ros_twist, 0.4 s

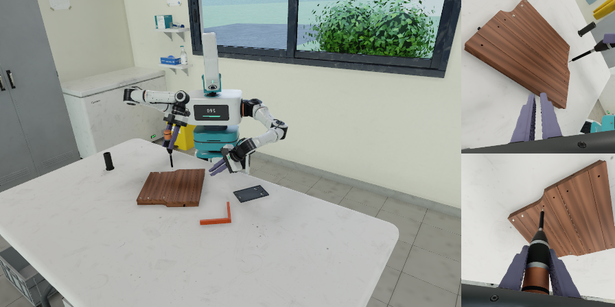R 449 -174 192, 46 -27 -84, 50 86 0, 36. L 532 69 93, -24 -71 -66, -60 -43 68, 10. Base. Camera 1914 384 875, -89 -14 -44, -14 99 -4

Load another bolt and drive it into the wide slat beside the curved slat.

right_twist: {linear: {x: 0.000, y: 0.001, z: -0.008}, angular: {x: 0.00, y: 0.00, z: 0.00}}
right_gripper: {position: 0.000}
left_twist: {linear: {x: -0.005, y: 0.112, z: -0.013}, angular: {x: 0.70, y: 0.46, z: 0.62}}
left_gripper: {position: 0.010}
cmd_vel: {linear: {x: 0.000, y: 0.000}, angular: {z: 0.000}}
